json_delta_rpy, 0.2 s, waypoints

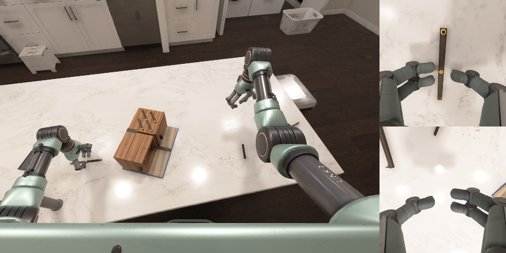R 639 -218 204, -3 7 -100, -47 88 8, 22, tips 0 -20 130, 12 19 131, -12 19 131. L 438 505 24, 0 0 -100, -99 -14 0, 22, tips 0 20 130, 12 -19 131, -12 -19 131. Base. Head 0 56. Camera 125 1 785, 56 0 -83, 0 -100 0

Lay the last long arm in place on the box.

{"right": {"position": {"x": 0.3, "y": -0.4, "z": -0.2}, "thumb": {"thumb_x": 0.0, "thumb_y": -0.5, "thumb_z": 0.7}, "index": {"index_x": 0.0, "index_y": 0.1, "index_z": -0.1}, "middle": {"middle_x": 0.0, "middle_y": 0.1, "middle_z": -0.1}}, "left": {"position": {"x": 0.4, "y": -0.3, "z": 0.9}, "grip": 0.16, "thumb": {"thumb_x": 0.0, "thumb_y": -2.0, "thumb_z": 0.0}, "index": {"index_x": 0.0, "index_y": 2.0, "index_z": 0.0}, "middle": {"middle_x": 0.0, "middle_y": 2.0, "middle_z": 0.0}}, "base": {"forward": 0.1, "left": -0.5, "turn_left": 0.0}, "head": {"pan": 0.0, "tilt": 0.1}}
